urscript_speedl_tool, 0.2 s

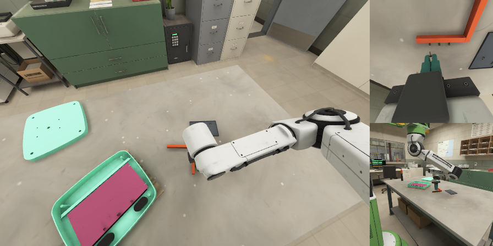R 73 528 155, 16 99 2, -15 1 99, 6. Base. Head -20 56. Camera 1344, 0 83 56, 100 0 0

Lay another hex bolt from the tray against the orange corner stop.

speedl(in_tool([0.028, -0.093, 0.017, 0.07, -0.04, 0.57]), a=5)
rq_move(255)
set_base([0.000, 0.000, 0.00])
set_head([0.00, 0.00])
